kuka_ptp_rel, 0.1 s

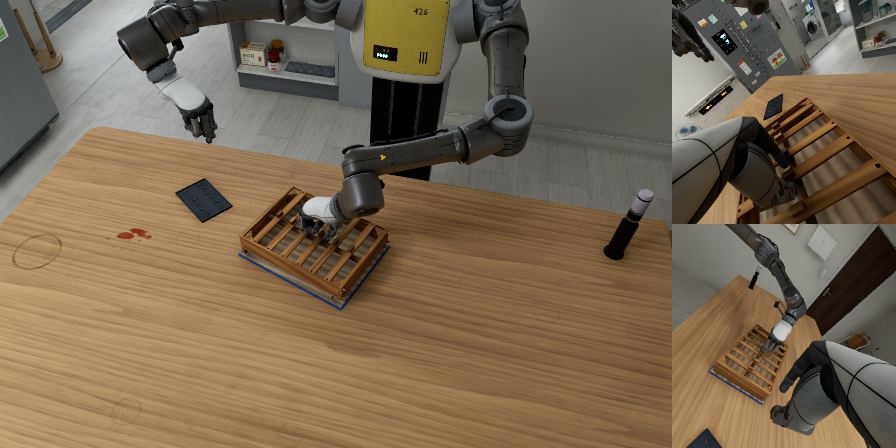R joints 49 78 -23 102 113 -82 -33, 597 -379 1053, 0 0 -100, 35 94 0, 10, tips 15 32 134, 16 70 135, 7 47 80, -11 44 71. L joints 78 26 -75 77 113 -55 -51, 639 -93 842, -1 -6 -100, 27 96 -6, 11, tips 15 -32 134, 16 -70 135, 7 -47 79, -11 -44 71. Torso joints 665. Base. Camera 1480 176 1816, -66 -18 -73, -26 97 -1

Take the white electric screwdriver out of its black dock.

R: GRIP(10.4)
L: PTP_REL {A1 0.06, A2 0.03, A3 0.03, A4 0.05, A5 0.01, A6 -0.03, A7 0.07}
L: GRIP(10.3)
